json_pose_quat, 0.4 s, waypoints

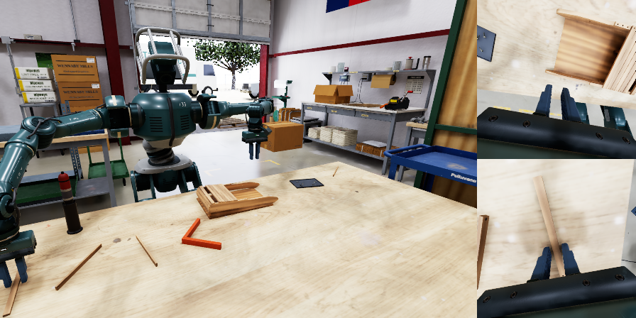R 523 -526 12, 0 0 -100, 5 -100 0, 22. L 320 328 172, 0 -1 -100, -7 -100 1, 18. Base. Camera 1266 -270 512, -84 46 -30, 48 88 1
{"right": {"position": [0.523, -0.526, 0.012], "rotation": [0.001, 1.000, 0.023, -0.001], "gripper": 0.022}, "left": {"position": [0.320, 0.328, 0.172], "rotation": [0.003, 0.999, -0.037, -0.001], "gripper": 0.018}, "base": [0.000, 0.000, 0.000]}

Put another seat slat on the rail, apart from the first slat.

{"right": {"position": [0.523, -0.526, 0.014], "rotation": [0.002, 1.000, 0.022, 0.000]}, "left": {"position": [0.320, 0.329, 0.171], "rotation": [0.006, 0.999, -0.038, -0.002]}}
